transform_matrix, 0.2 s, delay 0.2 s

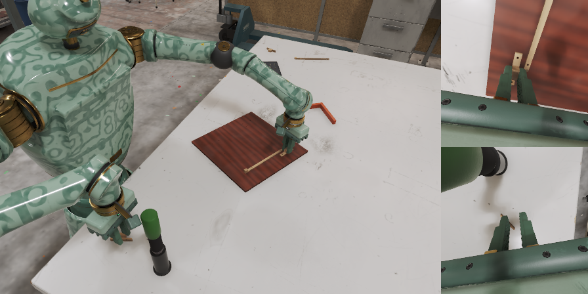R 425 -268 121, 1 0 -100, 0 -100 0, 18. L 675 316 28, 0 0 -100, -90 43 0, 11. Base. Camera 821 -532 792, -32 66 -68, 90 44 0
right matrix: 1.000 -0.001 0.007 0.425 -0.001 -1.000 -0.003 -0.268 0.007 0.003 -1.000 0.121; gripper: 0.018
left matrix: -0.428 -0.904 -0.002 0.675 -0.904 0.428 -0.004 0.316 0.004 0.001 -1.000 0.028; gripper: 0.011
base: 0.000 0.000 0.000

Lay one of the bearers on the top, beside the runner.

right matrix: 1.000 -0.001 0.007 0.426 -0.001 -1.000 -0.003 -0.268 0.007 0.003 -1.000 0.121
left matrix: -0.428 -0.904 -0.002 0.676 -0.904 0.428 -0.003 0.316 0.004 0.000 -1.000 0.027; gripper: 0.022
